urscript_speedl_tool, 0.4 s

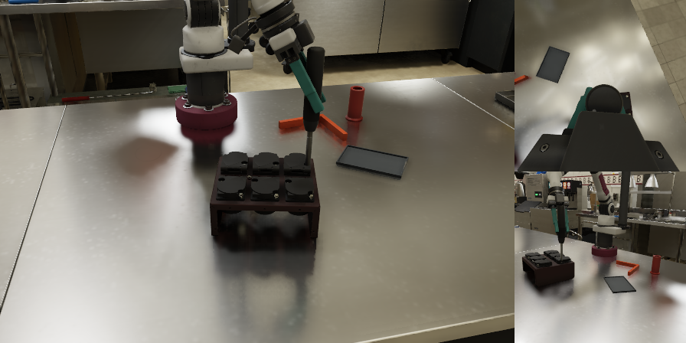R 109 310 772, 48 87 -11, -20 -1 -98, 30. Camera 531, 0 51 86, 100 -1 0

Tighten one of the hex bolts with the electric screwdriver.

speedl(in_tool([-0.007, -0.002, 0.010, 0.00, 0.00, 0.00]), a=5)
rq_move(253)
